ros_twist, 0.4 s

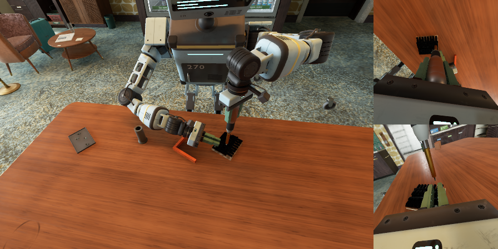R 528 70 80, 23 95 -21, 97 -23 0, 11. L 538 112 254, 0 0 -100, 65 -76 0, 34. Base. Camera 997 17 717, -66 -11 -74, -10 99 -5

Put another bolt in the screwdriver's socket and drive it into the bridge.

right_twist: {linear: {x: -0.016, y: -0.218, z: 0.053}, angular: {x: -0.31, y: 0.06, z: 0.01}}
right_gripper: {position: 0.012}
left_twist: {linear: {x: -0.072, y: -0.027, z: -0.015}, angular: {x: 0.00, y: 0.00, z: 0.00}}
left_gripper: {position: 0.000}
cmd_vel: {linear: {x: 0.000, y: 0.000}, angular: {z: 0.000}}
